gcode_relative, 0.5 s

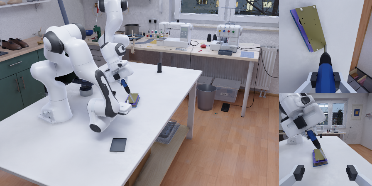R 440 -237 897, 0 99 14, 100 0 -1, 80. L 370 -55 932, 44 3 -90, 90 -1 44, 28. Camera 1158 -1452 1587, -40 82 -42, 91 42 -2

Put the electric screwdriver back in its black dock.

T1 G91 G1 X0.0 Y-0.1 Z0.0
T2 G91 G1 X-1.9 Y-0.3 Z11.5 A0.1 B1.6 C0.1 S0.0
